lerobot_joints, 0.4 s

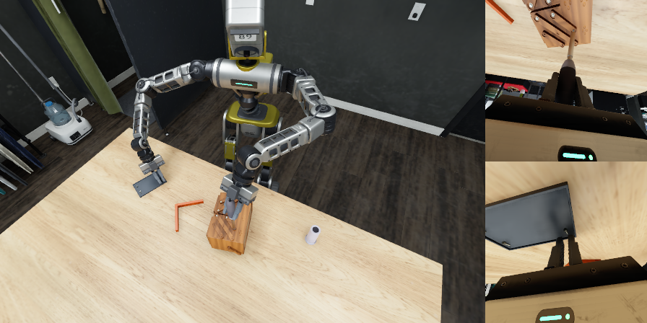R joints 31 71 -58 89 -81 43 127, 433 -363 23, 31 40 -86, -80 60 -1, 10. L joints 100 24 -99 72 -97 58 -148, 642 88 283, 51 -20 -84, 36 93 0, 29. Torso joints 425. Base. Camera 969 240 1000, -60 -18 -78, -25 97 -3
{"right_j1.pos": 30.7, "right_j2.pos": 71.4, "right_j3.pos": -57.6, "right_j4.pos": 89.1, "right_j5.pos": -81.4, "right_j6.pos": 43.3, "right_j7.pos": 127.4, "right_grip.pos": 9, "left_j1.pos": 99.9, "left_j2.pos": 24.1, "left_j3.pos": -99.4, "left_j4.pos": 72.4, "left_j5.pos": -96.7, "left_j6.pos": 58.3, "left_j7.pos": -148.5, "left_grip.pos": 27, "t1.pos": 425.5, "forward.pos": 0.0, "left.pos": 0.0, "turn_left.pos": 0.0}

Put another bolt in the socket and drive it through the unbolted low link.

{"right_j1.pos": 30.2, "right_j2.pos": 71.7, "right_j3.pos": -57.9, "right_j4.pos": 89.7, "right_j5.pos": -81.7, "right_j6.pos": 42.7, "right_j7.pos": 127.9, "right_grip.pos": 9, "left_j1.pos": 99.6, "left_j2.pos": 24.4, "left_j3.pos": -99.7, "left_j4.pos": 72.9, "left_j5.pos": -97.3, "left_j6.pos": 57.6, "left_j7.pos": -148.1, "left_grip.pos": 18, "t1.pos": 425.3, "forward.pos": 0.0, "left.pos": 0.0, "turn_left.pos": 0.0}
